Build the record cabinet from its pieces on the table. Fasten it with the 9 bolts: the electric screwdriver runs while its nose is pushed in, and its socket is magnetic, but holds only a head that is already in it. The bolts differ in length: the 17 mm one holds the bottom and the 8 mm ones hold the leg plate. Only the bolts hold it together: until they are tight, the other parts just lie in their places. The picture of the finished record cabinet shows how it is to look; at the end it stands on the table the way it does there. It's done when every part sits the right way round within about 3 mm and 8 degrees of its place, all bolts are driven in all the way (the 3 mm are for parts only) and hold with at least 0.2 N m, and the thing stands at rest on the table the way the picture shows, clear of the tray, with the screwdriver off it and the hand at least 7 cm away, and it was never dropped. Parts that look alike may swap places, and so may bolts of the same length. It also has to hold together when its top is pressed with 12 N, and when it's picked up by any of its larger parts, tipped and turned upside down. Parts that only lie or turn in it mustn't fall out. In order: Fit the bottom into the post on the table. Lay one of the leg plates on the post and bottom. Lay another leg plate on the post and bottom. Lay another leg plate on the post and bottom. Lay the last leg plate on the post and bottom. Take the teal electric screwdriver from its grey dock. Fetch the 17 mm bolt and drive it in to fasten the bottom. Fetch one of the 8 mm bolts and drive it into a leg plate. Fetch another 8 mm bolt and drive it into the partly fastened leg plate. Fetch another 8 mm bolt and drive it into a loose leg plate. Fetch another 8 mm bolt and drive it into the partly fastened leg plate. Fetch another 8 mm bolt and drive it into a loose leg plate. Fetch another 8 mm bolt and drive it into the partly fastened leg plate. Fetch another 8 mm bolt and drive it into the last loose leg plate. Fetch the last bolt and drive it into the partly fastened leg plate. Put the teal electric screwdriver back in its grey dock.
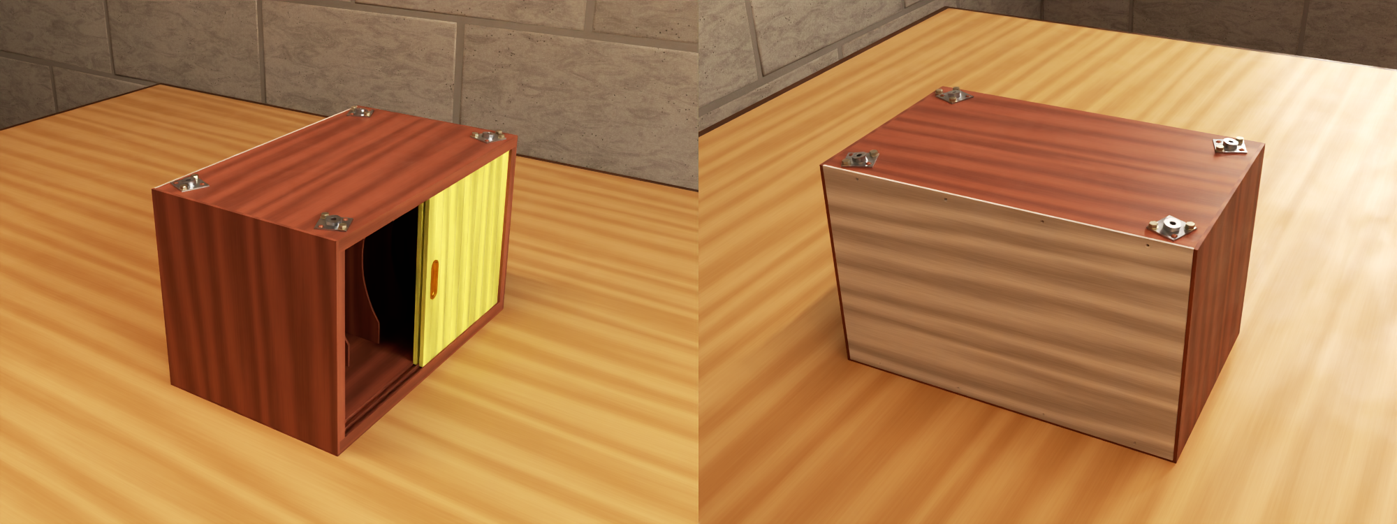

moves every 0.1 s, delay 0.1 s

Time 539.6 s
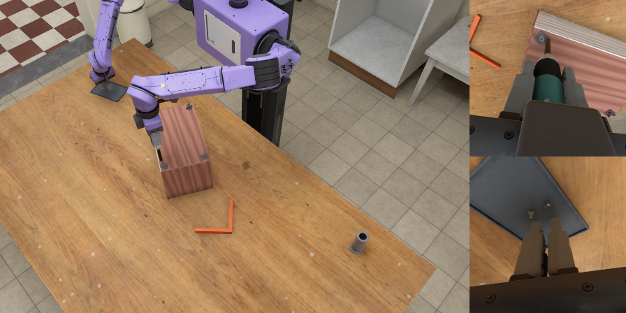C554 R352832587478594526424500435009e388730635 L436761455500600500459500591031e519698465

hold
hold
hold
hold
hold
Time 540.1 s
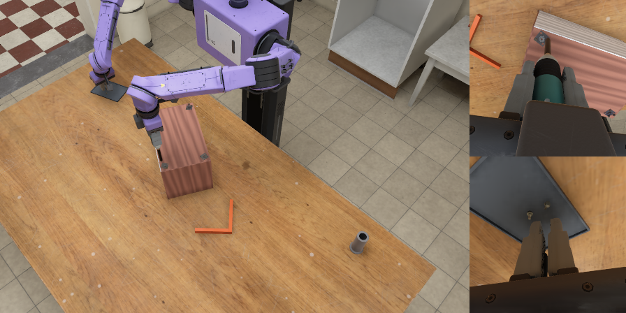C554 R352833587478594526424500435009e388730635 L436761455500600500459500591031e519698465

hold
hold
hold
hold
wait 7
